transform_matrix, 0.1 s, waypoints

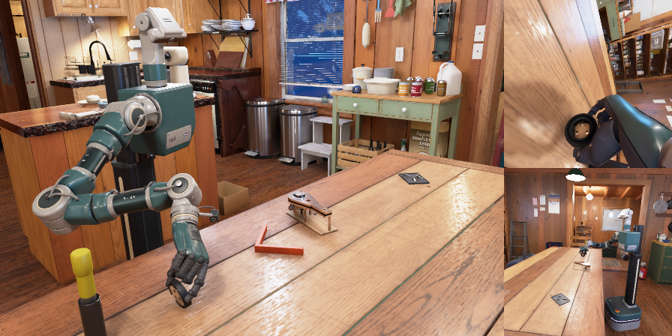R 453 -462 47, -20 -53 -82, 94 -35 0, 41, tips 16 8 124, 15 83 125, 7 45 63, -10 43 56, -22 42 51. Base. Camera 968 -1055 558, -46 84 -30, 88 47 -4
matrix: 0.284 0.939 -0.197 0.453 0.773 -0.345 -0.533 -0.462 -0.568 -0.001 -0.823 0.047; gripper: 0.041; thumb: 0.016 0.008 0.124; index: 0.015 0.083 0.125; middle: 0.007 0.045 0.063; ring: -0.010 0.043 0.056; little: -0.022 0.042 0.051
base: 0.000 0.000 0.000

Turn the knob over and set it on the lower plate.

matrix: 0.221 0.938 -0.267 0.456 0.599 -0.347 -0.721 -0.455 -0.769 -0.001 -0.639 0.044; gripper: 0.025; thumb: 0.016 0.022 0.123; index: 0.016 0.069 0.124; middle: 0.007 0.044 0.063; little: -0.021 0.041 0.051
base: 0.001 0.000 0.001
